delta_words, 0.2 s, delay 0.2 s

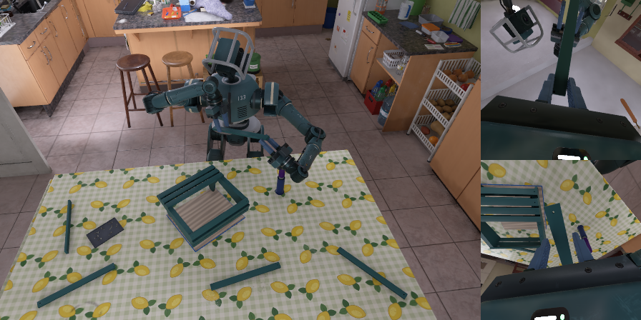R -96 897 1152, 20 97 -15, 59 0 81, 44. L 88 867 1019, -70 -51 51, -59 0 -81, 25. Base. Camera 1283, -1 70 72, 100 2 0

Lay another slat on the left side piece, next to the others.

R right 3 down 9 near 1 tipaway 0 L right 0 tipaway 0 close 25 B500500500
